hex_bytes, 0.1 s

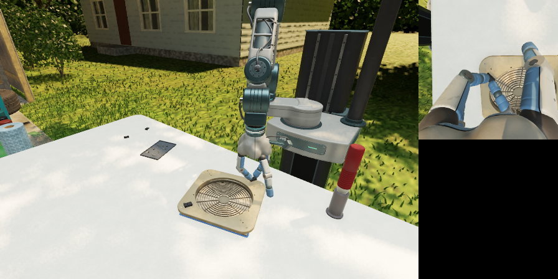R 146 455 612, 6 100 4, -93 7 -36, 5, tips 0 -10 157, 97 0 156, 0 14 157, -98 0 156. Base. Camera 523, 0 47 88, 100 0 0

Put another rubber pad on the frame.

8287F182280E7FE7DFFFF800800800800800800800800800800800800800800800
